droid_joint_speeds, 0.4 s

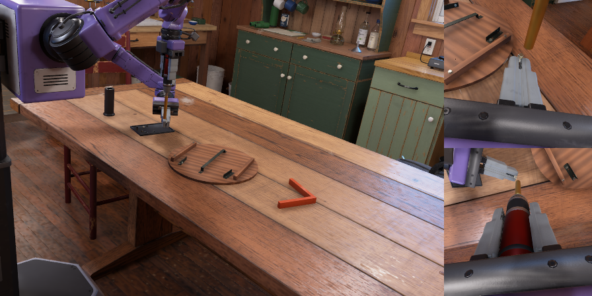R joints 130 20 54 100 -30 -81 -98, 470 -56 267, 0 0 -100, 4 -100 0, 31. L joints 74 13 67 50 18 -88 88, 486 -41 87, -49 -81 -32, -86 51 0, 2. Torso joints 760. Base. Camera -372 -1288 639, 62 68 -38, 76 -63 12

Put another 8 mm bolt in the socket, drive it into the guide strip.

[-0.01, 0.00, -0.01, 0.00, -0.02, 0.02, 0.00, 1.00, -0.03, 0.07, 0.09, 0.16, -0.16, 0.12, 0.00, 0.96, 0.009, 0.000, 0.000, 0.000]
